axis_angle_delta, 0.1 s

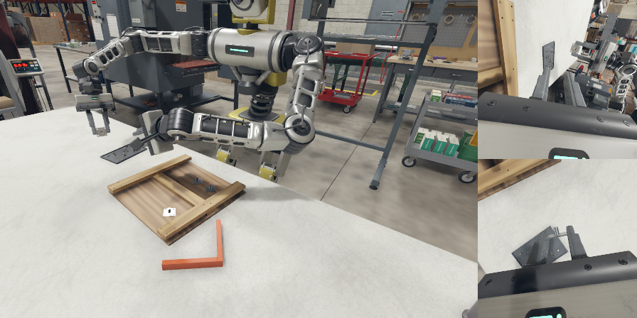R 470 -322 133, 18 39 -91, 96 -28 7, 31. L 476 -91 170, -1 -89 -45, -12 -45 89, 24. Base. Camera 857 522 481, -73 -49 -48, -58 82 4

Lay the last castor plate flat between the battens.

right position: -0.3 5.0 0.4; rotation: 0.98 -0.08 -0.17 8.3; gripper: 2.1
left position: 0.0 0.0 0.0; rotation: 0.36 -0.68 0.64 0.2
base: 0.0 0.0 0.0
